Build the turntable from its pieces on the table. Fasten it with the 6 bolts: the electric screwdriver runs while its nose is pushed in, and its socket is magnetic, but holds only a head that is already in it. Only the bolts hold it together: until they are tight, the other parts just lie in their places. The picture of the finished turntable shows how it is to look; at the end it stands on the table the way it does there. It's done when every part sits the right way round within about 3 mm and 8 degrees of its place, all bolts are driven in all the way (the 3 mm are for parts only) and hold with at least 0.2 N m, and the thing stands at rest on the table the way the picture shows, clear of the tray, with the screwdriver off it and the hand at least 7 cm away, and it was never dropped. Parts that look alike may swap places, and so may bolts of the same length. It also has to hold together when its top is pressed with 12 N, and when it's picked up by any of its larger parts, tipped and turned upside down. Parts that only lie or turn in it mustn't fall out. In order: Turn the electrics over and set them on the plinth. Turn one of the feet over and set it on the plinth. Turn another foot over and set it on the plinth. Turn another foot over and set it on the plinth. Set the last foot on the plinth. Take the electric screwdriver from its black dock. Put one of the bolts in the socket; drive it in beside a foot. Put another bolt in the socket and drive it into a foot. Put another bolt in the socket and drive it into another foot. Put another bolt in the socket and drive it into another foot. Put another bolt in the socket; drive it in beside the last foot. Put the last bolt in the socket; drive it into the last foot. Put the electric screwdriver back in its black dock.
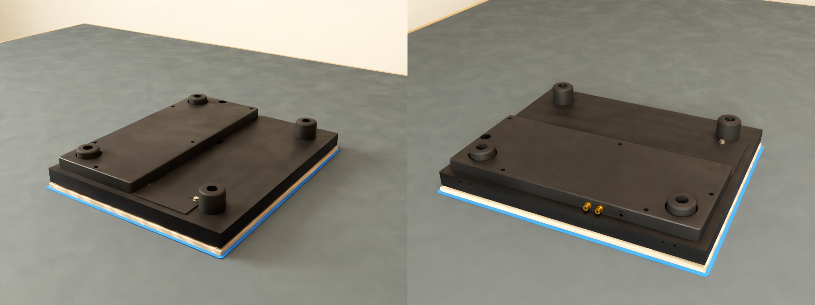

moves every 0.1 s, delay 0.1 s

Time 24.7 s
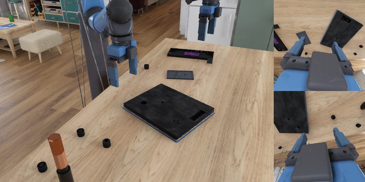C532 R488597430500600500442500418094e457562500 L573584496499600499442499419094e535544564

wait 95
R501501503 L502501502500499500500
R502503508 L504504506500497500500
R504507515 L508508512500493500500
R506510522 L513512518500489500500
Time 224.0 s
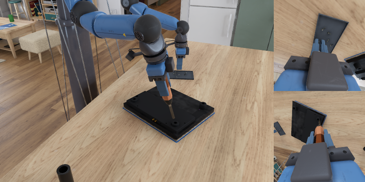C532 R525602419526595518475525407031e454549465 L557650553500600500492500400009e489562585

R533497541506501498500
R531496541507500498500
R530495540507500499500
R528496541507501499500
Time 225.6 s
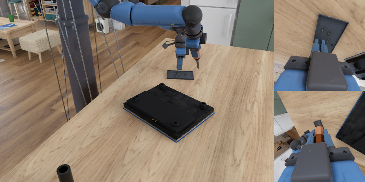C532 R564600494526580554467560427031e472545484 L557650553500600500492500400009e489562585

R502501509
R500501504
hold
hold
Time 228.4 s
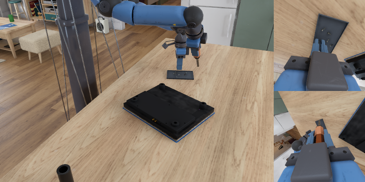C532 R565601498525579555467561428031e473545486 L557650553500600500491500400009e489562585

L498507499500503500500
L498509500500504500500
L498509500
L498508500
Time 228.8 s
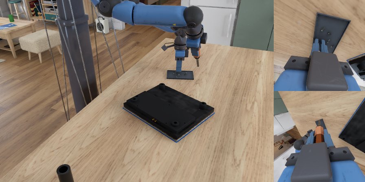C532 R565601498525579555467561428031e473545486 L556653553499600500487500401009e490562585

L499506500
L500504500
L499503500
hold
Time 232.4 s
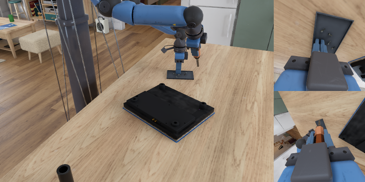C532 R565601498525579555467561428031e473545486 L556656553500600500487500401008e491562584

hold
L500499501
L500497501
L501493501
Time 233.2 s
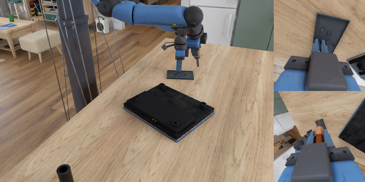C532 R565601498525579555467561428031e473545486 L556652553500600500487500401010e490562585

L500495500
hold
hold
hold
hold
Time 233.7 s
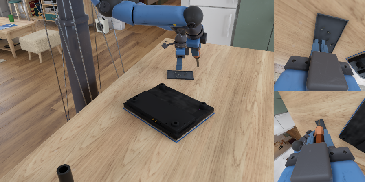C532 R565601498525579555467561428031e473545486 L556650553500600500487500401010e489562585

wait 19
L499500500
L499502500
L499505500
L499508499
L499509499
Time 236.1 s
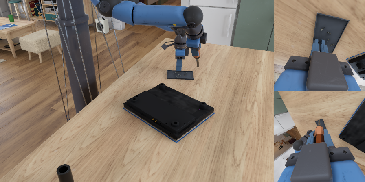C532 R565601498525579555467561428031e473545486 L556652553500600500487500401010e489562585

L499508500
L500507500
L500506500
L500504500
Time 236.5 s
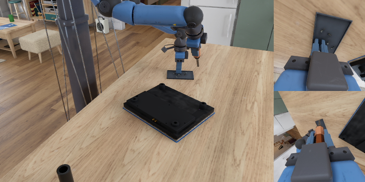C532 R565601498525579555467561428031e473545486 L556655553500600500487500401010e491562584

L500502501
L500501501500500499490
hold
hold
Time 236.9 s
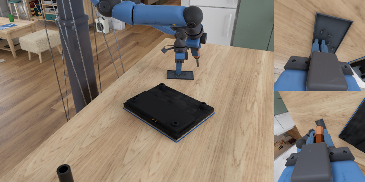C532 R565601498525579555467561428031e473544486 L556656553500600500487500401010e491562584

hold
R500499500
hold
hold
hold
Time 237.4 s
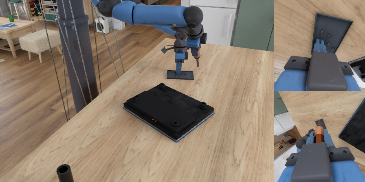C532 R565601498525579555467561428031e474544486 L556656553500600500487500401002e491562584

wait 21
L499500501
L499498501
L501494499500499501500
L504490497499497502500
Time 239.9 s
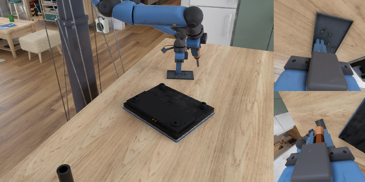C532 R565601498525579555467561428031e473545486 L556656553500600500487500401002e491562585

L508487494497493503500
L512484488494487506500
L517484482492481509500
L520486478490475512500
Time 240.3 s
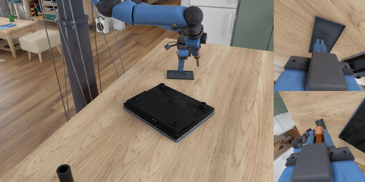C532 R565601498525579555467561428031e473544486 L559650550495600495498495400002e494561583

L521488475488471514500
L521490475487468516500
L519490475487466518500
L516489475488466520500
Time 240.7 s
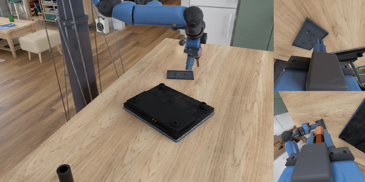C532 R565601497525579555467561428031e473545486 L569645539480594473543483411002e510558579

L512488474490469520500
L509487475492474518500
L507487477493480515500
L505487481495485511500
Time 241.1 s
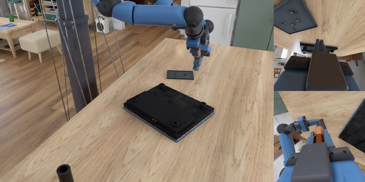C532 R565601498525579555467561428031e473545486 L575640528472581448582492443002e524552577

L502488486497490507500
L499491491498496503500
L498495496499499501500
hold
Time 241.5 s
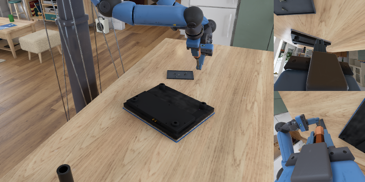C532 R565601498525579555467561428031e474544486 L576635522472575440590500457002e526551576

hold
hold
hold
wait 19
R500501501
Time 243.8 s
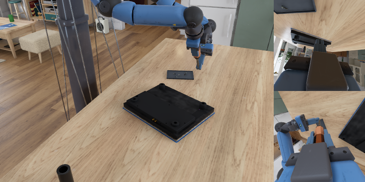C532 R565601498525579555467561428031e473544486 L576635521471574439590500457002e525551576

R501503503
R501504504 L500498500
R501504504
R501504504
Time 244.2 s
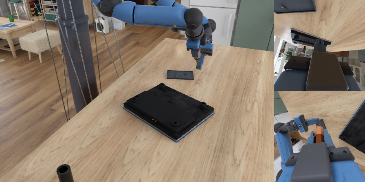C532 R566603499525579555467561428031e474544486 L576635521471574440590500457002e525551576

R501504504
R500505504
R499498499 L500498500500500500500
L500498500
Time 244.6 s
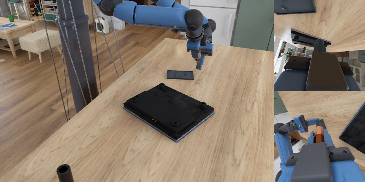C532 R566604500525579556467561428031e475544486 L576635522472575440590500457001e525551576

hold
hold
hold
R500499500
R501500502
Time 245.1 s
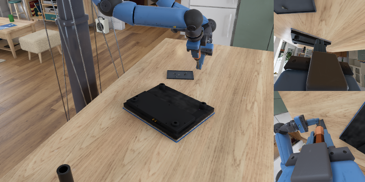C532 R566604499526579556467561428031e474544486 L576635521472575440590500457002e525551576

R501501503
R501502504
R501503504
R501503504
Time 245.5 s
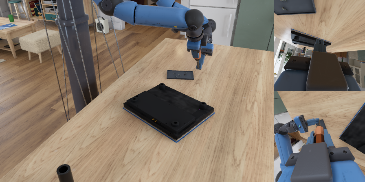C532 R567604500525579555467561428031e475543487 L576635522472575440590500457002e525551576

hold
hold
R500501501
R499499499
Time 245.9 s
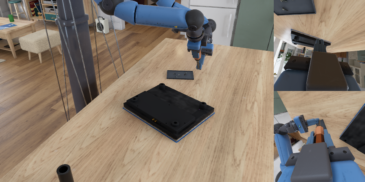C532 R567605500525579556467561428031e476543487 L576635522472575441591500458002e525551576

R498498498
hold
hold
hold
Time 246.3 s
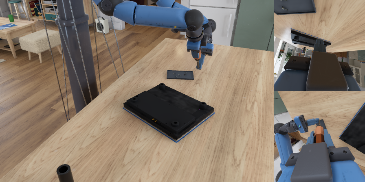C532 R566604500525579556467561428031e475544486 L576635522472575440590500457001e525551576

hold
hold
hold
hold
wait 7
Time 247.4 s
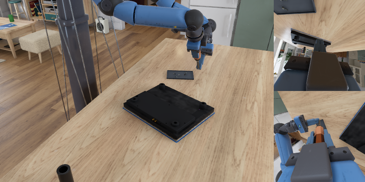C532 R566604500525579556467561428031e475544486 L576635522472575440590500457001e525551576

hold
hold
hold
hold
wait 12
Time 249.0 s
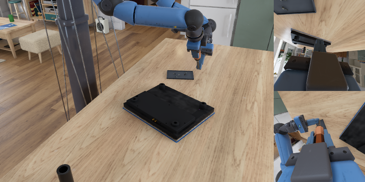C532 R566604500525579556467561428031e475544486 L576635522472575440590500457001e525551576

hold
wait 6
L499499500499500500514
L499499500499500500509
hold
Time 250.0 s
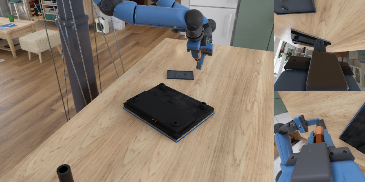C532 R566604500525579556467561428031e475544486 L576635522472575440590500457001e525551576

hold
hold
hold
hold
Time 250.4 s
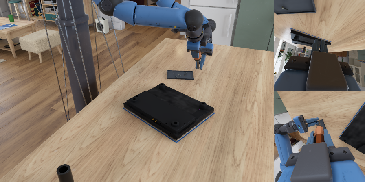C532 R566605500525579555467561428031e475544486 L576635522472575440590500457010e525551576

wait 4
R499496498
R497493497500500500500
R495491495499500500500
R489492493498499500500 L499501501500502499500
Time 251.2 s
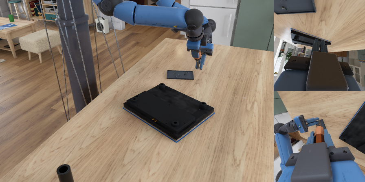C532 R566603499525580555467561428031e474544486 L576635522472575440590500457009e525551576

R482493490496498501500 L498502502500506496500
R474493489493497502500 L497503503500510492500
R465494490489496503500 L495505506499516488500
R458497490487496504500 L494507508499523484500
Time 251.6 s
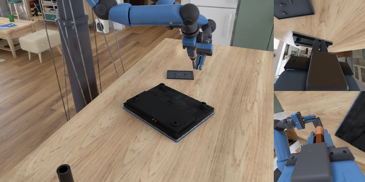C532 R559600495522584550468555423031e468548487 L575636522471576442586494450009e525551576

R453498489486496504500 L494508509499529480500
R450499488486496505500 L494508509498533478500
R450499489486498506500 L495509509498536477500
R450500489487500506500 L496508509498538478500
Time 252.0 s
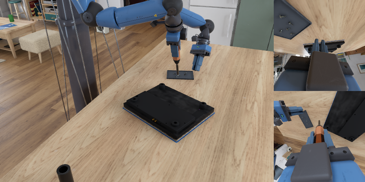C532 R539599490514594532469535411031e454556491 L573640526473583452553471420009e521553576

R451502488488501506500 L497505509498538479500
R451505487489503506500 L497503509499538480500
R451508487490504505500 L496503509500539482500
R454510487491504504500 L497502509500541483500
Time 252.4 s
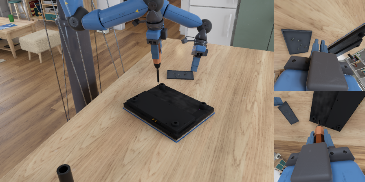C532 R517601485506599514465515408031e438561496 L571642530477590464490461408009e516555576

R462511488493504504500 L496503509500541484500
R470510491495503503500 L496503509501541485500
R478507494496502502500 L496503509502541486500
R486504497 L495504510502541488500
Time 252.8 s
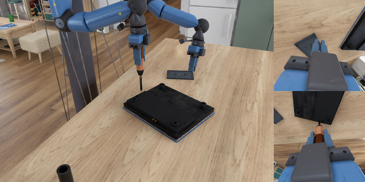C532 R500605480501600503459503409031e424562499 L570644534483596477430472435009e511557576

R494501499499501501500 L493505510503542489500
L492506510504541490500
L491507510504540491500
L491507509504537492500
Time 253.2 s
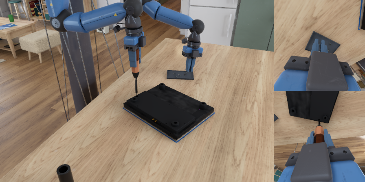C532 R497607479500600500458500409031e421562500 L567646538490599490401489490009e506559577

L491507507504531493500
L493505505503523495500
L494504504502516497500
L497502503501510499500
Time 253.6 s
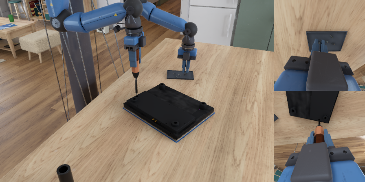C532 R497607479500600500458500409031e421562500 L563649541498600498407499536009e499560579

hold
hold
hold
hold
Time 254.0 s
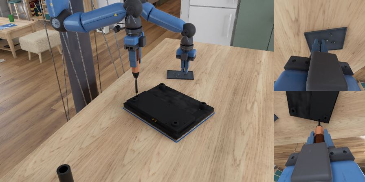C532 R497607479500600500458500409031e421562500 L562650542499600500410499544009e499560579

hold
hold
hold
hold
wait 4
